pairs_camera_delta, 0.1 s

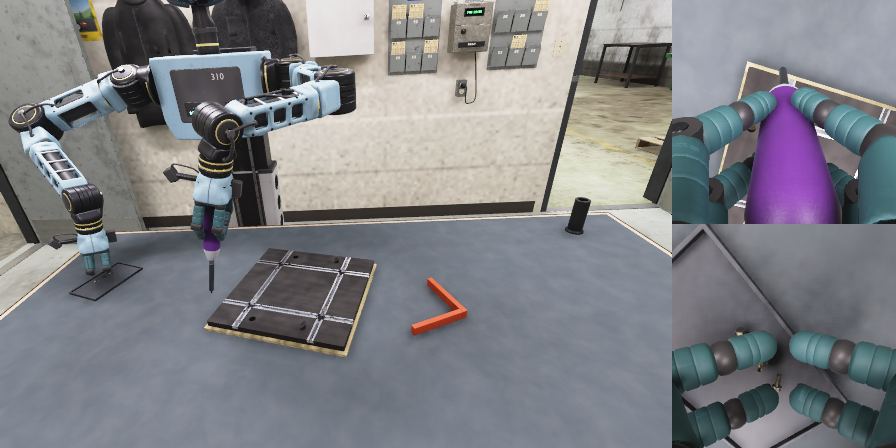R -647 138 975, -5 91 40, -53 -37 76, 6, tips 19 -11 109, 19 11 109, -19 11 109, -19 -11 109. L -250 16 716, -21 84 50, -1 -51 86, 8, tips 21 12 130, 19 -12 130, -19 -6 128, -19 7 128. Base. Camera 548, -5 -89 -46

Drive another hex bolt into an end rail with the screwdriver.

R: position x=+0 y=+0 z=+1 grip=-1 thumb thumb_x=+0 thumb_y=+0 thumb_z=+0 index index_x=+0 index_y=+0 index_z=+1 middle middle_x=+0 middle_y=-1 middle_z=+0 ring ring_x=+0 ring_y=+0 ring_z=+0 | L: position x=+29 y=+9 z=-13 rotation rx=-1.9 ry=+15.0 rz=-2.7 grip=-8 thumb thumb_x=-3 thumb_y=-13 thumb_z=-6 index index_x=+0 index_y=+20 index_z=-10 middle middle_x=+0 middle_y=+16 middle_z=-8 ring ring_x=+0 ring_y=-14 ring_z=-7 | base forward=+0 left=+0 turn_left=+0.0
